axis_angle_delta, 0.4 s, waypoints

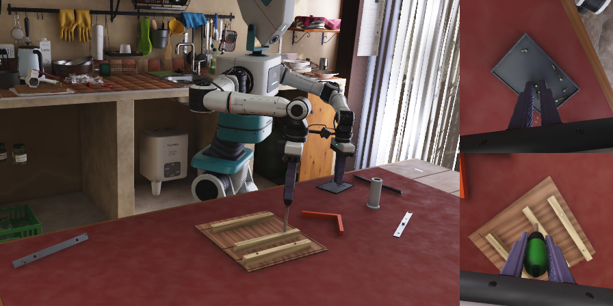R 350 -572 163, -2 -1 -100, 12 -99 1, 30. L 445 -1 29, 1 1 -100, -49 87 0, 12. Base. Camera 589 -1949 702, -29 91 -29, 95 31 5

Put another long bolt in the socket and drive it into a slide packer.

right position: 0.0 -0.1 -0.5; rotation: 0.99 -0.07 -0.15 0.1; gripper: 0.0
left position: 0.0 0.0 0.0; rotation: 0.86 0.51 0.05 0.1
base: 0.0 0.0 0.0
